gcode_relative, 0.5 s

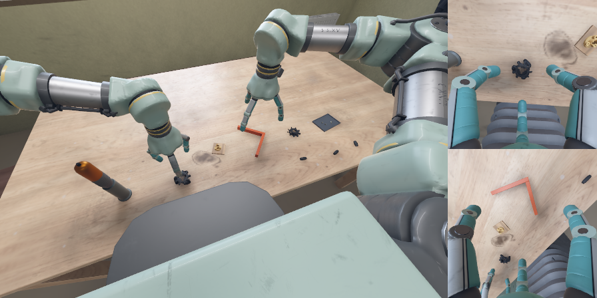R 450 -272 948, 0 0 -100, -100 0 0, 142, tips 0 -82 147, 71 41 147, -71 41 147. L 404 39 882, 0 1 -100, 58 -82 -1, 87, tips 0 53 147, 43 -25 147, -43 -25 147. Base. Camera 94 -25 1332, 54 -19 -82, -33 -94 0

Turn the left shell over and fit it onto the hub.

T2 G91 G1 X-11.2 Y-0.1 Z-54.9 A0.1 B-0.3 C8.1 S74.5
T2 M100 (thumb) 0.0 -3.2 0.0
T2 M100 (index) -0.1 0.2 0.1
T2 M100 (middle) 0.6 1.1 0.1
